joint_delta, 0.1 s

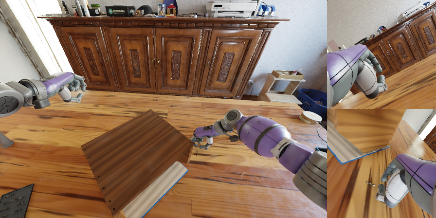R joints 84 28 -72 50 110 -63 -66, 557 -115 15, -19 10 -98, 28 96 5, 1, tips 18 35 107, 18 59 108, 6 43 74, -10 40 66. L joints 29 61 12 121 50 -51 27, 540 351 304, 52 -13 -85, -85 0 -52, 2, tips 17 -35 106, 18 -59 108, 7 -44 74, -10 -40 66. Torso joints 432. Base. Head 7 39. Camera 171 10 565, 77 9 -64, 12 -99 0

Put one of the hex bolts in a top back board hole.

R483520498545492520519501t500500500i500500501m500500500r500500500 L500500500500500500500499t500500500i500501500m500500500r500500499
